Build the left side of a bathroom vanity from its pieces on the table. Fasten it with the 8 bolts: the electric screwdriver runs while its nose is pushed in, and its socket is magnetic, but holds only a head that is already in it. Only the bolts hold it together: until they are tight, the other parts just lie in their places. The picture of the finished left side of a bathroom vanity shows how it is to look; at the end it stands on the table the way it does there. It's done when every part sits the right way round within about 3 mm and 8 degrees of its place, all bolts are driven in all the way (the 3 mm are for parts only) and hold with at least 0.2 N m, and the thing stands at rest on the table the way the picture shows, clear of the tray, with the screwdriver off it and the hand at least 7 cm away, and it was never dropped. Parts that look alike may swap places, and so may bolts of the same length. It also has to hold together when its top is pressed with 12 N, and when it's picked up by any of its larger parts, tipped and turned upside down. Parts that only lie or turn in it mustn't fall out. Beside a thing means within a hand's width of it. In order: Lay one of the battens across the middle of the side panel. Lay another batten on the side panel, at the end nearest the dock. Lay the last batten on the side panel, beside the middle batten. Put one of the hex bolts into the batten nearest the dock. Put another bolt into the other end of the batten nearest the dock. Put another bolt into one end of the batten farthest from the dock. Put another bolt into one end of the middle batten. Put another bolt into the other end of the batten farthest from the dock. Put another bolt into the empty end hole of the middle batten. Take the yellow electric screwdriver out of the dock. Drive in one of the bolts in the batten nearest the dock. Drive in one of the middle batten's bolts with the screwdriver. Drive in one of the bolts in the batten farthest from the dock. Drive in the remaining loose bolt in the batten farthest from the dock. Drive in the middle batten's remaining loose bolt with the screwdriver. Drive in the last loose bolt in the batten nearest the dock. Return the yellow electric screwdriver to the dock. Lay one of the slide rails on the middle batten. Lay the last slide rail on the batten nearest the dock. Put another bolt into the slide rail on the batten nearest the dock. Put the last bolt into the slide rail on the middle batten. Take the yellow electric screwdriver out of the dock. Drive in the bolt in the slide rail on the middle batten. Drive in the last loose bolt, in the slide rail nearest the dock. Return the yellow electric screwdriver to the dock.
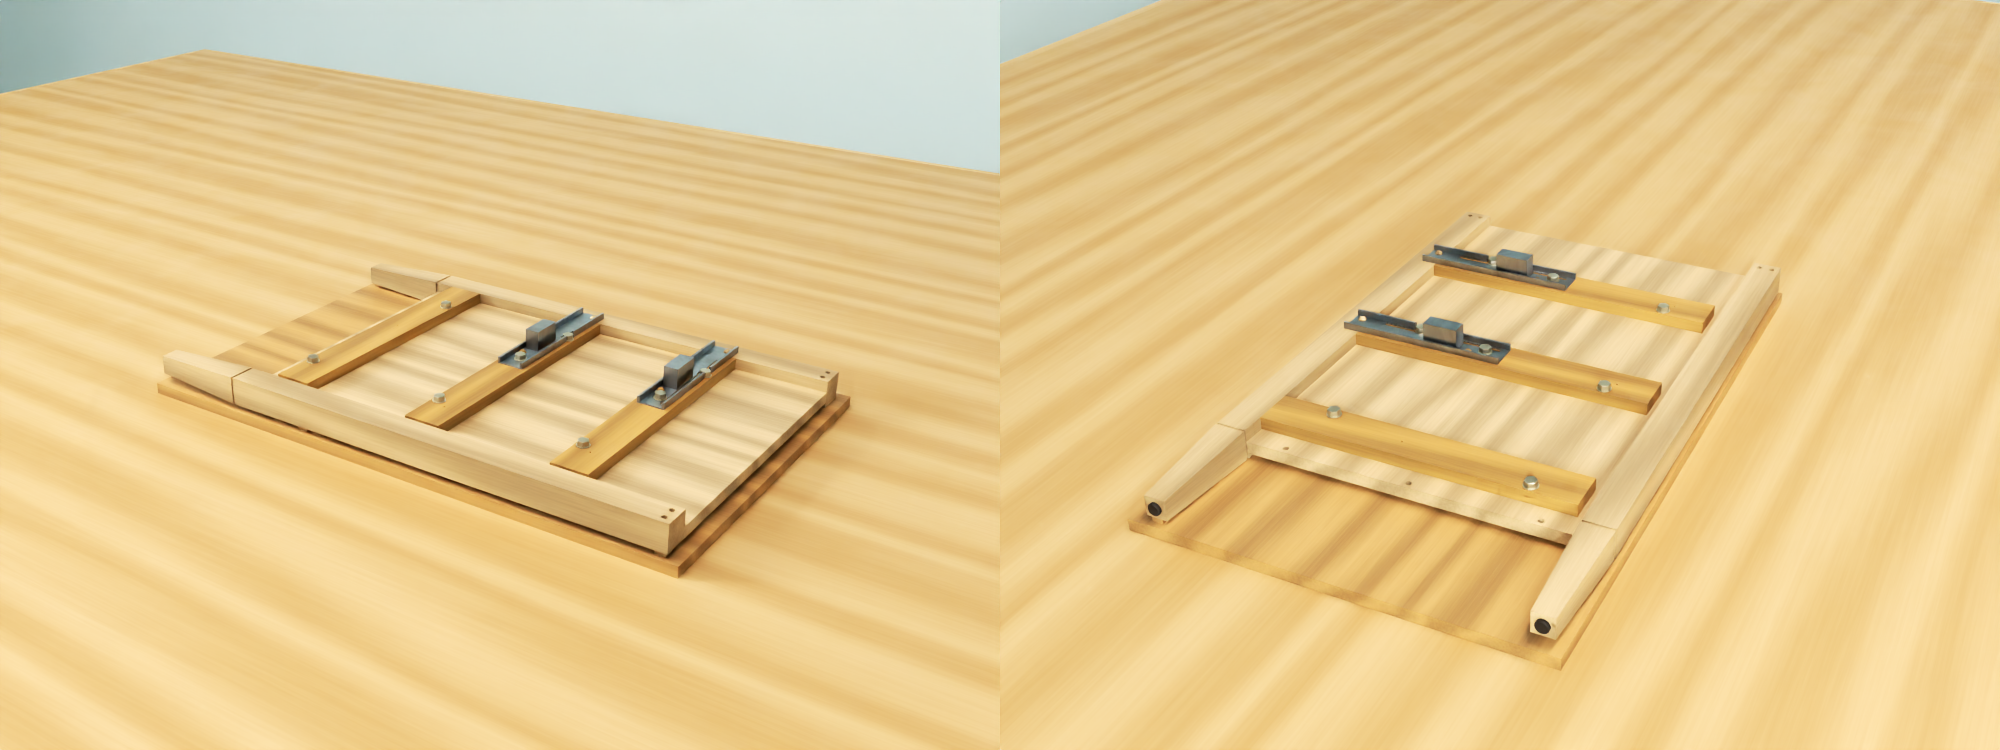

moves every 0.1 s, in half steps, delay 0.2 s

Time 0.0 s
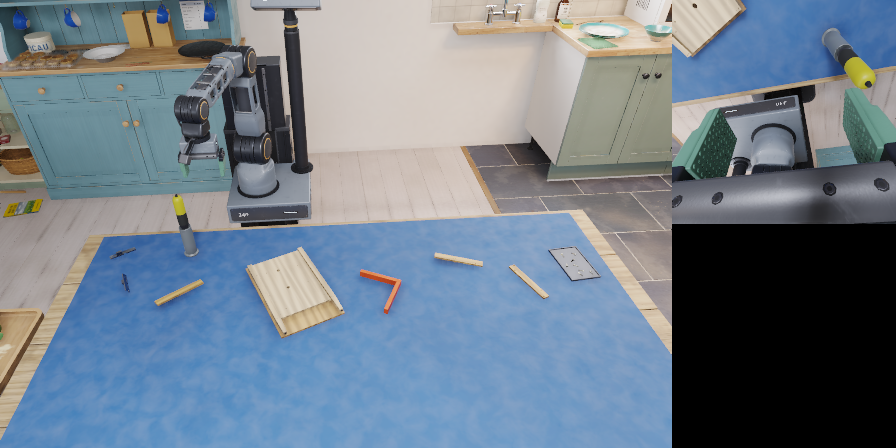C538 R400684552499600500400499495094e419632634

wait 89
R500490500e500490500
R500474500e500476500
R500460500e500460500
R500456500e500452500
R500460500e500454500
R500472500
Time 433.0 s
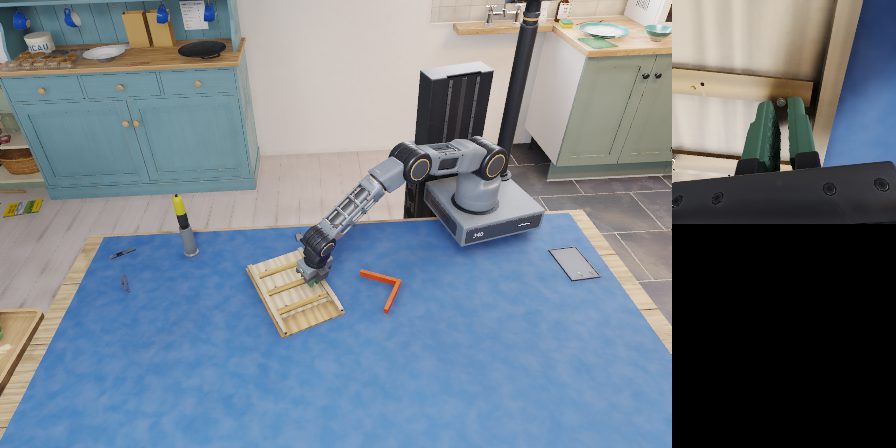C538 R474763520482596520575500566011e547678550

hold
hold
hold
hold
hold
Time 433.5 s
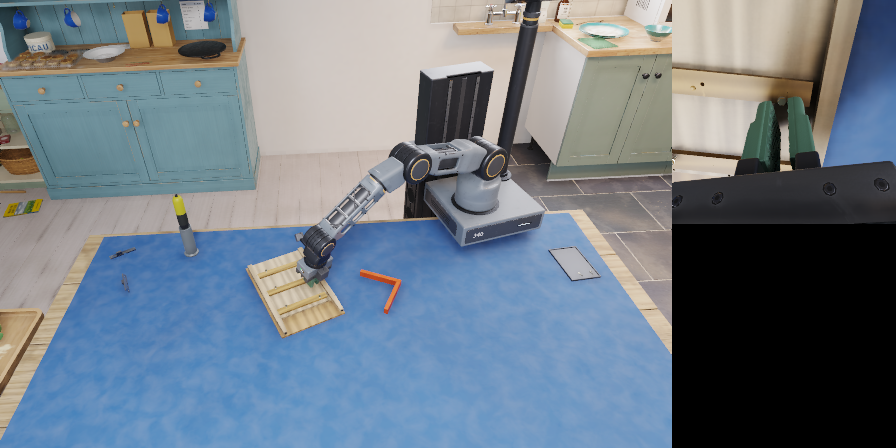C538 R474763520482596520575500566011e547678550

hold
hold
hold
hold
hold
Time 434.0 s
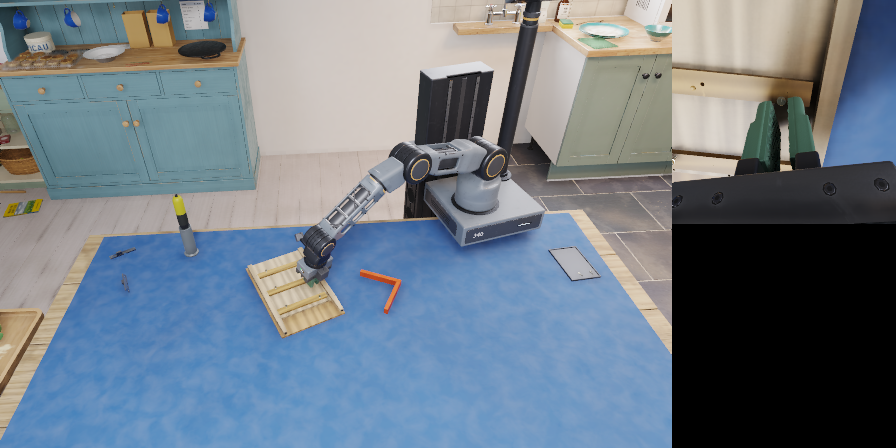C538 R474763520482596520575500566011e547678550

hold
hold
hold
hold
hold
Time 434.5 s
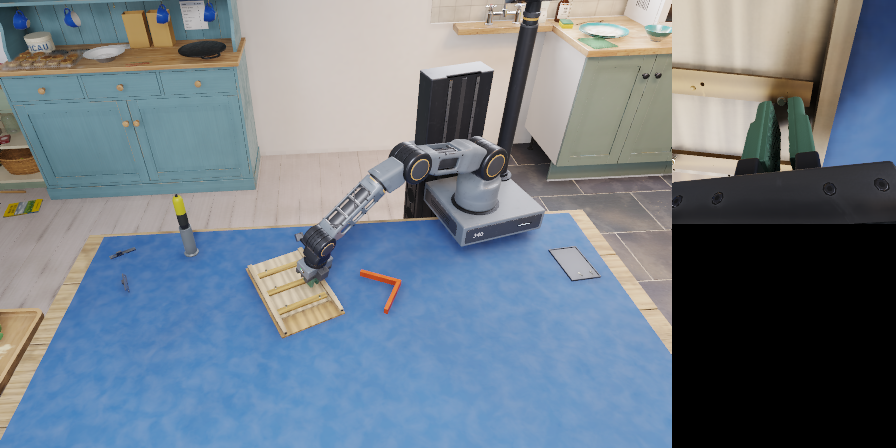C538 R474763520482596520575500566011e547678550

hold
hold
hold
hold
hold
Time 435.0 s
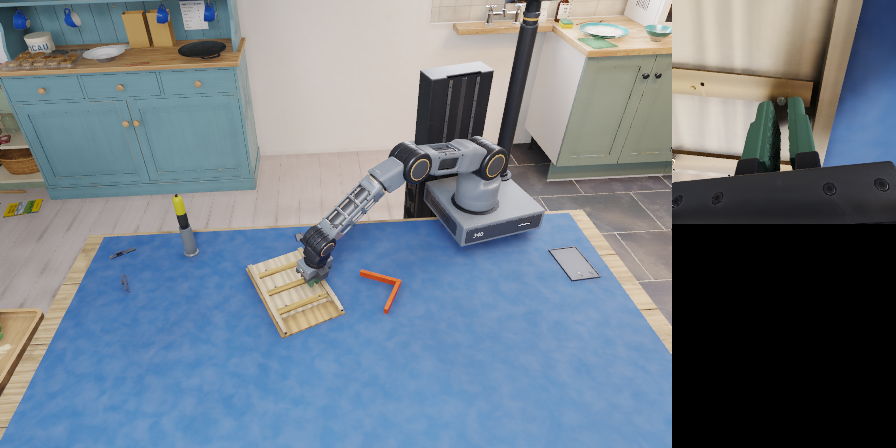C538 R474763520482596520575500566011e547678550

hold
hold
hold
hold
hold
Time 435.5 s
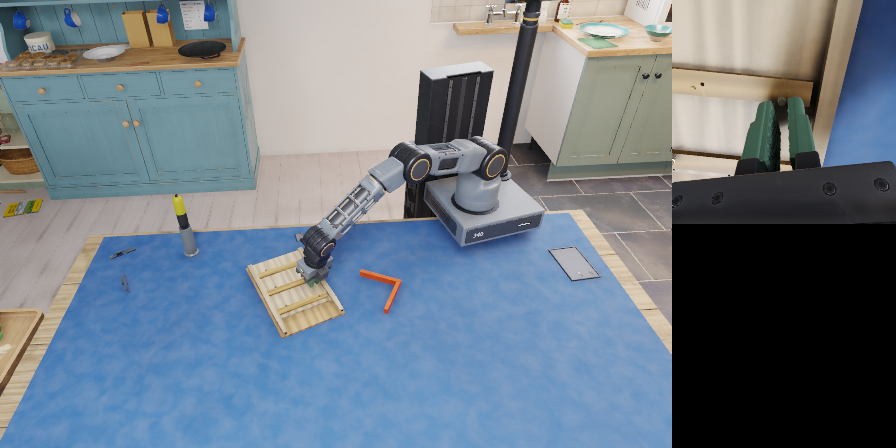C538 R474763520482596520575500566011e547678550

hold
hold
hold
hold
hold
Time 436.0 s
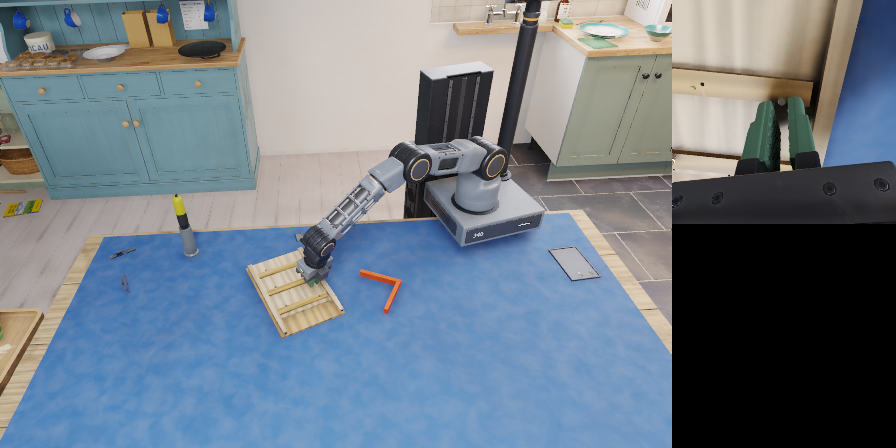C538 R474763520482596520575500566011e547678550

hold
hold
hold
hold
hold
